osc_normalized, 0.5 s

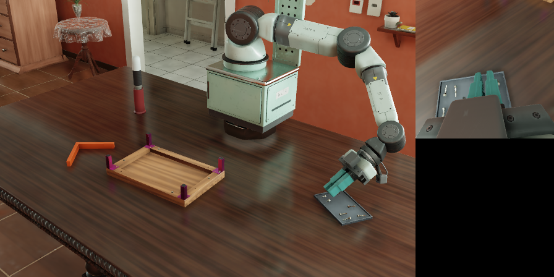R 239 463 43, 70 -39 -60, -49 -87 0, 9. Camera 1365 983 815, -67 -58 -46, -65 76 0

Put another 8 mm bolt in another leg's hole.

[-0.001, 0.002, -0.022, 0.000, 0.000, 0.000, 0.80]
